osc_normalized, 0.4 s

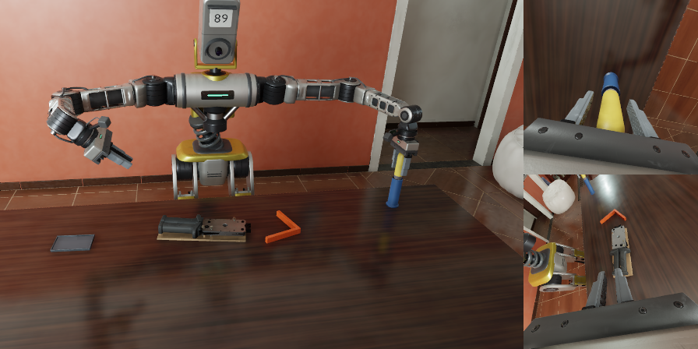R 425 -303 273, -12 74 -66, 97 -4 -23, 16. L 326 647 155, 1 -1 -100, -100 0 -1, 60. Base. Camera 1651 -191 823, -87 21 -44, 21 98 5

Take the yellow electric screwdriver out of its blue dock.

[0.000, 0.000, 0.000, 0.000, 0.000, 0.000, 0.71, 0.002, -0.003, -0.002, 0.000, 0.000, 0.000, 0.52, 0.000, 0.000, 0.000]
